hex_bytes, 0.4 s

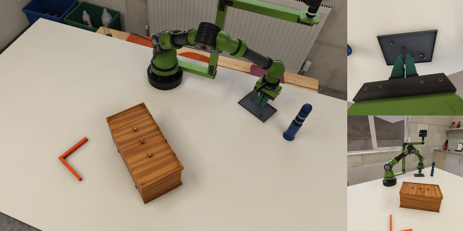R 398 975 766, 5 100 5, -74 0 67, 10. Camera 1014, 1 82 58, 100 -1 0

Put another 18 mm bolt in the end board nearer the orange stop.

96D7FB8998037FF84DE4A
